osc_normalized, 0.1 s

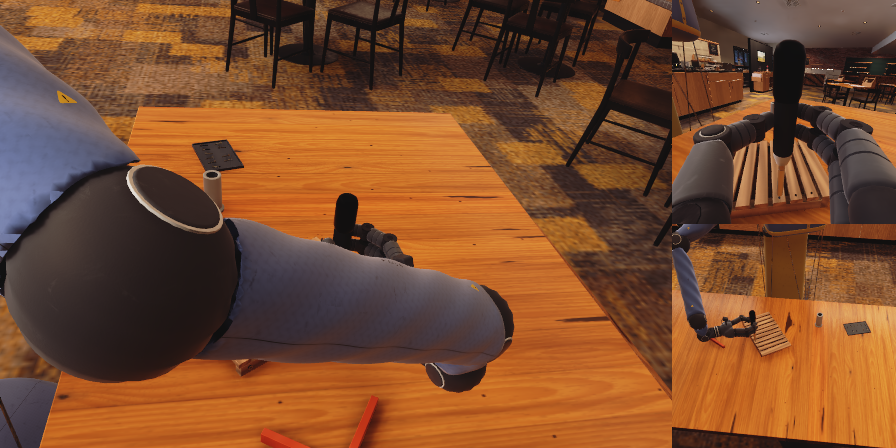R 666 -410 184, -6 100 2, 100 6 0, 21, tips 0 -22 175, 15 22 177, -15 22 177. Base. Camera 275 -962 708, 46 67 -58, 86 -50 10

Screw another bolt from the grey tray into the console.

[-0.003, -0.003, 0.001, 0.000, 0.000, 0.000, 0.92, 0.000, 0.000, 0.000, 0.000, 0.000, 0.000, 0.000, 0.000, 0.000, 0.000, 0.000, 0.000]
